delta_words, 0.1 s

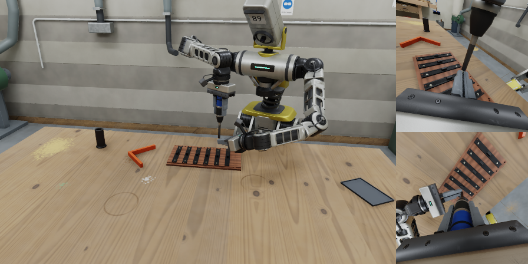R 93 404 1122, 0 100 0, -70 0 71, 32. L 100 533 1113, -66 32 68, 71 0 70, 2. Base. Camera 623, 0 40 91, 100 -1 0

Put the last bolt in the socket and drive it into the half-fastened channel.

R down 3 tipaway 0 close 10 L up 1 tipaway 0 close 2 B500500500
